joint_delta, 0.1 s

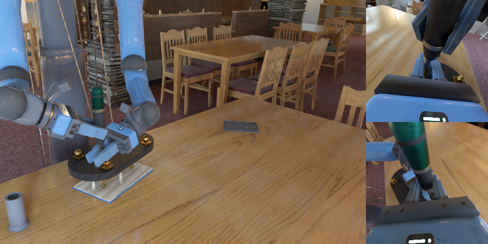R joints 12 13 91 64 -100 102, 528 -107 215, 11 88 -46, 99 -14 -4, 30. L joints -20 10 74 72 -52 98, 531 -127 138, 29 -91 -30, -95 -32 4, 19. Torso joints 724. Base. Camera 1291 -403 573, -74 55 -38, 58 81 3

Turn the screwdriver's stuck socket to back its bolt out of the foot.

R500500500500500501470 L520540447515408451500 B500500500
